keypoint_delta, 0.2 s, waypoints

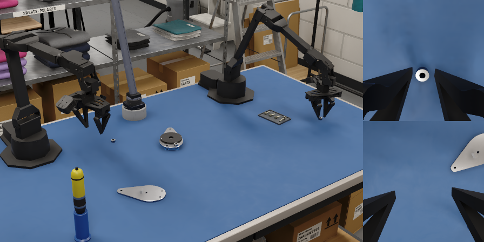R -273 812 1556, 5 100 4, 77 -1 -64, 66. L 583 993 2037, 0 100 0, -94 0 -35, 26. Camera 1016, 0 45 89, 100 -1 0

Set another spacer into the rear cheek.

R500500500500500500500500500 L501504500504500503495500499
